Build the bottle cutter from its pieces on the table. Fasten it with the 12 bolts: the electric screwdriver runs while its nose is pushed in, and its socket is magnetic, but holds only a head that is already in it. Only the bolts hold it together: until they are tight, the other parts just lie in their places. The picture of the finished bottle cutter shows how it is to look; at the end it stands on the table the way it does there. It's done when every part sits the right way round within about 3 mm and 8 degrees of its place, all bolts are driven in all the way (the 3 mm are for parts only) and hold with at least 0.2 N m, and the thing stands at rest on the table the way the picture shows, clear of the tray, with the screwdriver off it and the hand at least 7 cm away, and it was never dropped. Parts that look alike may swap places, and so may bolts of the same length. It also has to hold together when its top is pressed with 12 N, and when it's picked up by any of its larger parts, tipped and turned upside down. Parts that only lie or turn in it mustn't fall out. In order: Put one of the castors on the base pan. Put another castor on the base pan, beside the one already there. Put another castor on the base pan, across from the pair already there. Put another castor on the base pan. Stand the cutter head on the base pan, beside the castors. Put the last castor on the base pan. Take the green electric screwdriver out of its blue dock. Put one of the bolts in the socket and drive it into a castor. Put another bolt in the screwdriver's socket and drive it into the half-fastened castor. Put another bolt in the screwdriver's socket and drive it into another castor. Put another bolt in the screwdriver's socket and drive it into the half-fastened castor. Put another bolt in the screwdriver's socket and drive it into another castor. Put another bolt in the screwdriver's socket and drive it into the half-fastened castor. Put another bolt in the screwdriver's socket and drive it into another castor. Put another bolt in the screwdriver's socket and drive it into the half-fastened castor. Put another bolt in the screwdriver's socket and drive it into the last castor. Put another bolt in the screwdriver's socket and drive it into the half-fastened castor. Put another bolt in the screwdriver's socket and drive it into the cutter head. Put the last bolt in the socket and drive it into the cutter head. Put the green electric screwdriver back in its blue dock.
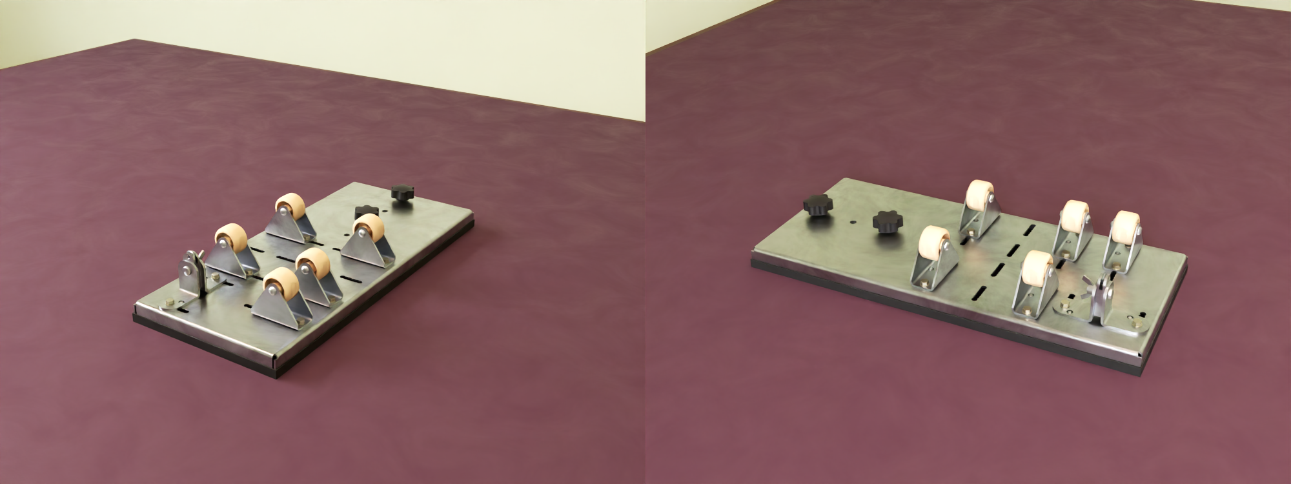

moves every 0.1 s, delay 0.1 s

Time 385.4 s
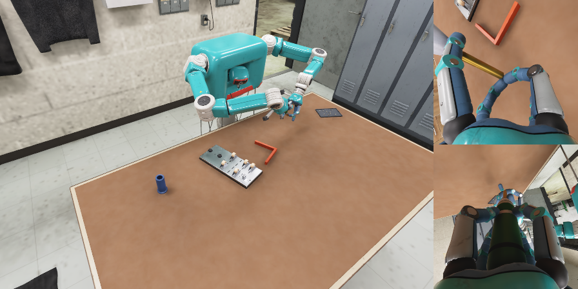C540 R585658508544564563501430571028t500479621i522500622m500519623r481500622e490638479 L600683531462577448429512570000t500505611i576500621m500495611r424500622e655636622

Ri457497461r541496464 Lt500497498m500507494
Ri457497461r541496464 L499498500498504497500t500499499m500502498
Ri457497461r541496464 L499498500496508495500t500501500m500499500
Ri457497461r541496464 L500498500496507496500t500502500m500497500
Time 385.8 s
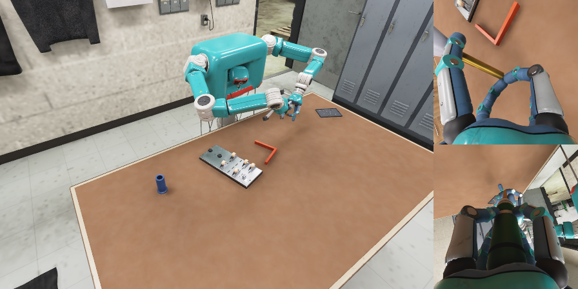C540 R584658508544564563501430571028t500479622i522500622m500519623r481500622e490638479 L600683530462577448432515572000t500506611i575500622m500494611r425500622e655636621

R499497501i457497461r541496464 L501500502498503498500t500504500m500496500
R497494498i457497461r541496464 L503504507t500504499m500495500
R494491495i457497461r541496464 L505509512500499500500t500504499i502500499r499500499
R493490493i457497461r541496464 L506513517501499501500t500502500i508500496r492500496
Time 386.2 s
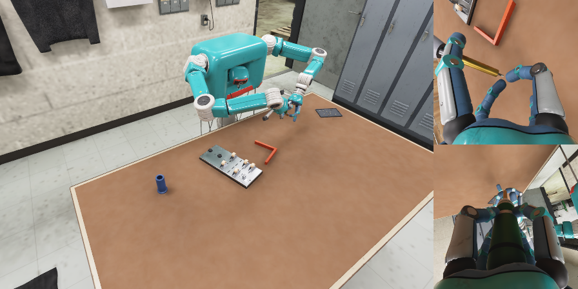C540 R584657508544564563501430571028t500479622i522500622m500519623r481500622e490637478 L601685532462576448436518574006t500510611i575500622m500491610r425500622e656636623

R492492493498498499500i457497461r541496464 L507517523501498501500i511500494r488500494
R489494493494496497500i457497461r541496464 L509521530502496502500i515500491m500499501r485500491
R485496492491493496500i457497461r541496464 L514524534505493504500i513500492r488500492
R478499490486488495500i457497461r541496464 L522520533509488506500i510500493r491500493e503497531
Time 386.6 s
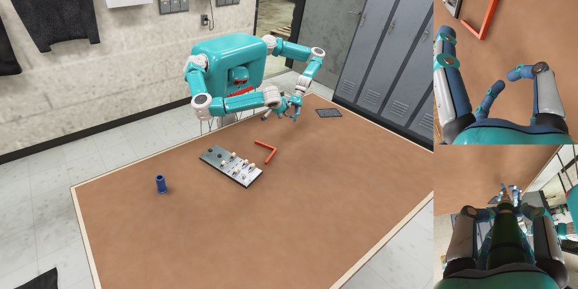C540 R580655504543567561496434575028t500479621i522500622m500519623r481500622e487636478 L605693543462577448432515572009t500512611i588500615m500489611r412500615e657639632

R473501488481483493500i457497461r541496464 L530515530514482508500r494500495
R469501486479480492500i457497461r541496464 L538510526518475509500i503500497
R466501485478477493500i457497461r541496464 L543506523520470510500r498500498
R465502485478476494500i457497461r541496464 L545504522521468510500
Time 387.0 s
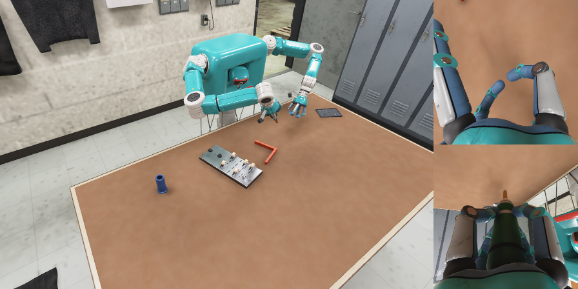C540 R568657498535579551469458586028t500479621i522500622m500519623r481500622e480633476 L620700555467583455412491548010t500512611i595500610m500489611r405500609e658636645

R465503485479475495500i457497461r541496464 L544504523520467508500
R464502485479473496500i457497461r541496464 L545505523519466507500
R464502485480473497500i457497461r541496464 L545505523518465506500
R465502485481472498500t500531478i457497460r541496464 L545505523518465505500e500489505
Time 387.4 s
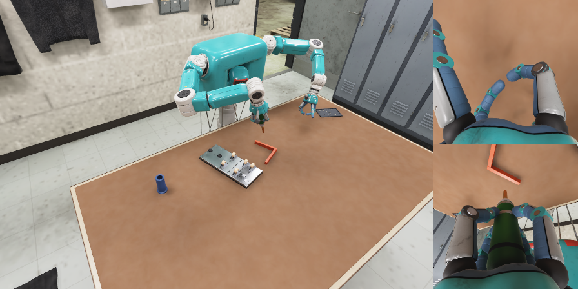C540 R552659491524591535435488575028t500479621i522500622m500519623r481500622e470629475 L640703565476591467404472494010t500512611i596500608m500489611r404500609e658632651

R465502485482471500500i457497460r541496464 L543504523517465504500
R465502485483471501500i457497460r541496464 L544504523516464502500
R465503486484471502500i457497461r541496464 L544505524515463501500
R465502486485471504500i457497461r541496464 L545504523514462499500
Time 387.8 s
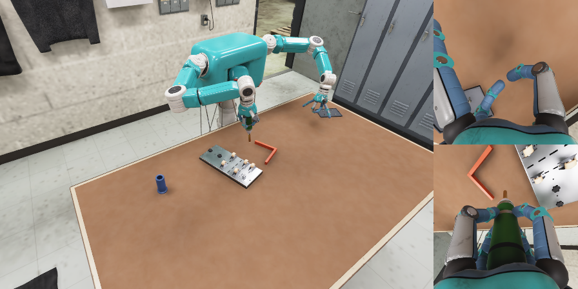C540 R537662484513598518409504542028t500479621i522500622m500519623r481500622e461625476 L660706575485597480424476439010t500512611i596500608m500489611r404500609e658628653

R467501486487472505500i457497461r541496464 L545504523513463498500
R471501488489475505500i457497461r541496464 L544504523511463497500
R476501491492479505500i457497461r541496464 L541504521510465497500
R484502495495486503500i457497461r541496464 L534504518508471496500
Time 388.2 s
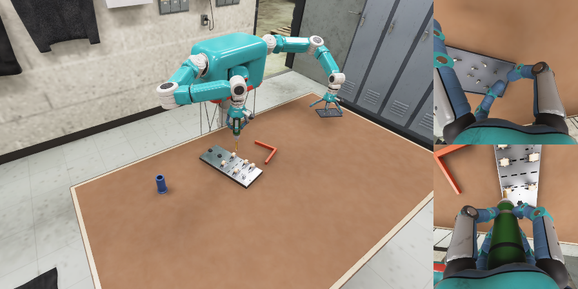C540 R523664477501600502400501503028t500479621i522500622m500519623r481500622e452622478 L679709585495600493469492405010t500512611i596500608m500489611r404500609e658628652

R492503497497493502500i457497461r541496464 L525504513506478496500
R496504499i457497461r541496464 L514505507503488498500
R499503500i457497461r541496464 L505505503501496499500
R500501501i457497461r541496464 L500504502
